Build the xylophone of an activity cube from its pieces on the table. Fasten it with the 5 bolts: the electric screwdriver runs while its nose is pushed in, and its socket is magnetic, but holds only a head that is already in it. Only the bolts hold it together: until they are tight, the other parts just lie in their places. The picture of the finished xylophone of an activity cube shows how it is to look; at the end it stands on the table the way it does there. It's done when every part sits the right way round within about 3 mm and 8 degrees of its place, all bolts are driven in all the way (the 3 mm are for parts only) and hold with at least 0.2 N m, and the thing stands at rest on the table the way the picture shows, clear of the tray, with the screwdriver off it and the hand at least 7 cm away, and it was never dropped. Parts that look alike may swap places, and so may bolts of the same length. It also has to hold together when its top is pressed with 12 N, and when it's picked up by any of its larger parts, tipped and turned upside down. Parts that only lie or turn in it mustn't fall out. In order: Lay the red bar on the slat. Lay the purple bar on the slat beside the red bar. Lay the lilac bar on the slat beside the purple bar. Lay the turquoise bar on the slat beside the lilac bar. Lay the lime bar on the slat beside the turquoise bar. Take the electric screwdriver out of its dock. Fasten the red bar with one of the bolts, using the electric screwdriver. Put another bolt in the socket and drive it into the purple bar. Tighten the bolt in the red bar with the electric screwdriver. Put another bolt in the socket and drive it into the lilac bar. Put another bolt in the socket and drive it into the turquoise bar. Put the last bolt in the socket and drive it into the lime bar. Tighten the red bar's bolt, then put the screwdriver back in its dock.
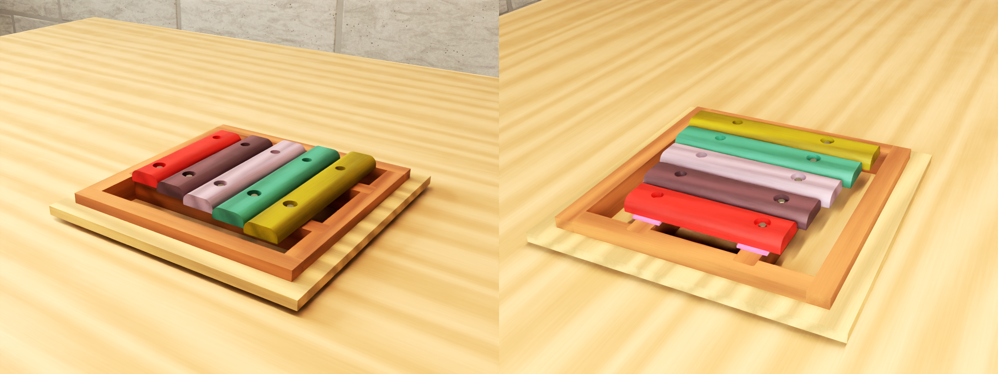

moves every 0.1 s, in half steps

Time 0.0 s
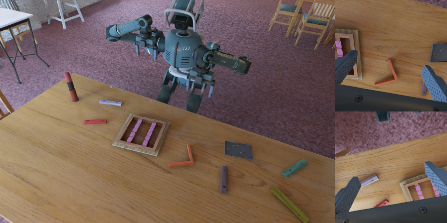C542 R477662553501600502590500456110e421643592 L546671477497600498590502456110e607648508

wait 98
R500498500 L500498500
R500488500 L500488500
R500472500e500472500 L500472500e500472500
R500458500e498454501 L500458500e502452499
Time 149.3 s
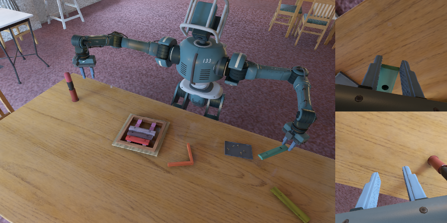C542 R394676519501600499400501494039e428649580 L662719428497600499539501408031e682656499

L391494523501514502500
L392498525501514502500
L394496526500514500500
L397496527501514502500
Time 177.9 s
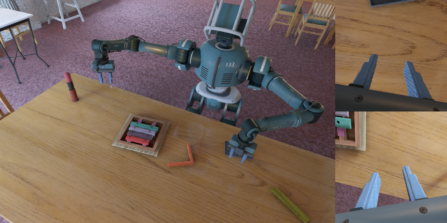C542 R422676506501600499400501493039e456648567 L591715404497600499587502452046e662655426

L589508433499444498500
L589506433500444500500
L589508433500442500500
L587508432499444498500
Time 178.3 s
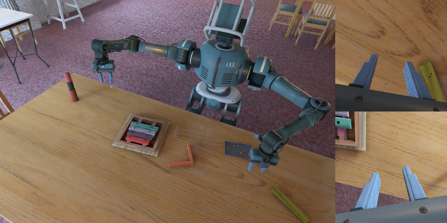C542 R422676506501600499400501493039e456648567 L610717389498600498600502492046e672656430

L584510431499444498500e520498513
L586512430500444500500
L586514430498444501500
L584516436497448499500
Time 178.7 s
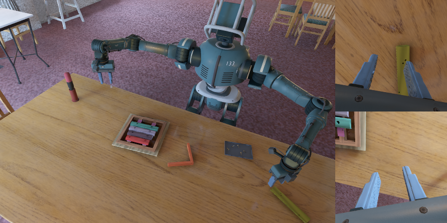C542 R421676506501600499400501494039e456647568 L628720374499600497594502533046e675657432

L579516438499452498500
L569520445500464500500
L557524454500476500500
L541528466497488499500
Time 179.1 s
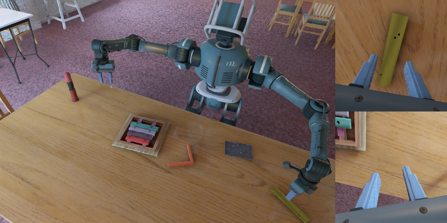C542 R421676506501600499400501494039e456647568 L641723363499600498584502554046e673659431

L525532479497496499500
L513530489
L501526497
L498518501
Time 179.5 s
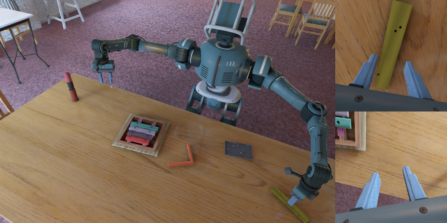C542 R421676506501600499400501494039e456647568 L644730360500600497583502555046e671661430

hold
hold
hold
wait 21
L500506500
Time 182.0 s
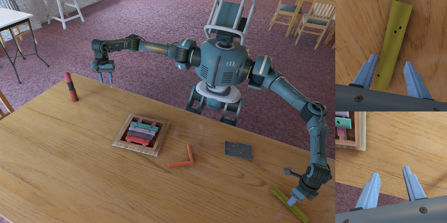C542 R421676506501600499400501494039e456647568 L644731360500600497583502555046e671662431

L498514501
L494522501
L494526501
L496526500
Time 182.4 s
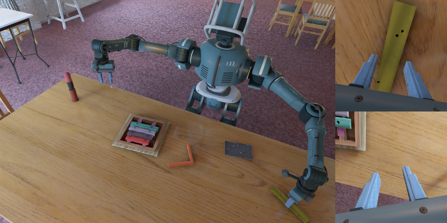C542 R421676506501600499400501494039e456647568 L643735361500600497583502555046e670663430

L498524501
L498518501
L500514500
L500510500
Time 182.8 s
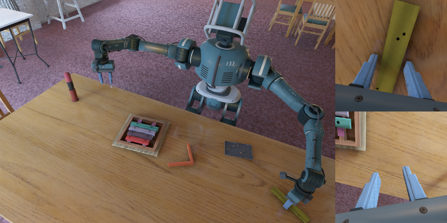C542 R421676506501600499400501494039e456647568 L643739361500600497583502555046e669665430

hold
hold
L499500498500500500460
L499500498500500500460
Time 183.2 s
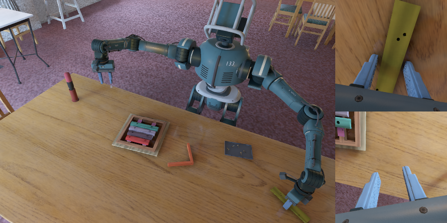C542 R421676506501600499400501494039e456647568 L643740361500600497583502555045e669666430

L500500500500500500460
L502500499500500500464
L502500499
hold
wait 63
